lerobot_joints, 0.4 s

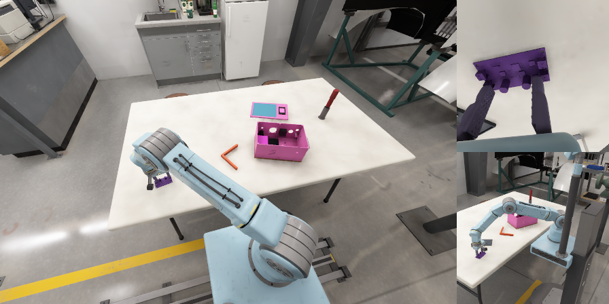R joints -43 69 -4 71 -7 47 15, 537 413 787, 0 0 -100, -17 99 0, 53. Torso joints 583. Base. Camera 14 166 1564, 61 -16 -78, -25 -97 0
{"j1.pos": -42.6, "j2.pos": 69.3, "j3.pos": -3.6, "j4.pos": 70.7, "j5.pos": -6.6, "j6.pos": 47.1, "j7.pos": 15.0, "grip.pos": 73, "t1.pos": 582.6, "forward.pos": 0.0, "left.pos": 0.0, "turn_left.pos": 0.0}

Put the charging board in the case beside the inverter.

{"j1.pos": -42.7, "j2.pos": 69.3, "j3.pos": -3.6, "j4.pos": 70.7, "j5.pos": -6.6, "j6.pos": 47.1, "j7.pos": 15.0, "grip.pos": 1, "t1.pos": 582.6, "forward.pos": 0.0, "left.pos": 0.1, "turn_left.pos": 0.0}
